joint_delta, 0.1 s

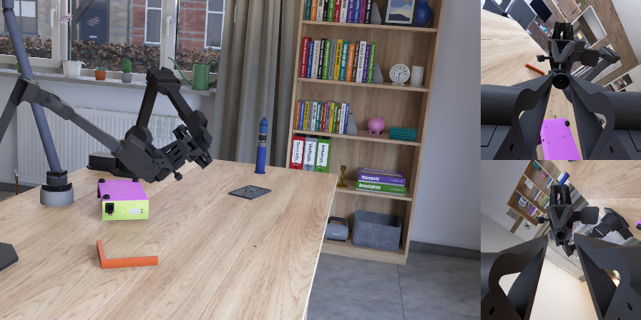R joints 35 23 103 112 63 4, 402 -31 965, 0 100 0, -71 0 -71, 33. L joints 37 24 99 111 60 -84, 401 11 966, -1 -100 -2, -70 -1 71, 19. Camera 897 -1465 1298, -21 95 -22, 97 23 7

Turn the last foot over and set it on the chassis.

R502501497501497501500 L500500500500500500496
